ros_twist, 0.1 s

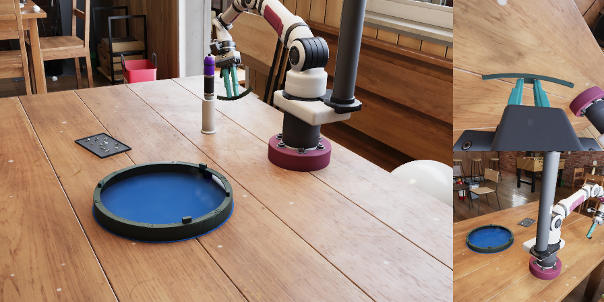R -20 -419 60, 6 48 -88, -50 78 39, 17. Camera 787 1018 585, -44 -80 -41, -88 47 3

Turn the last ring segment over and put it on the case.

twist: {linear: {x: 0.066, y: 0.068, z: -0.007}, angular: {x: 0.29, y: -1.07, z: -0.36}}
gripper: {position: 0.012}
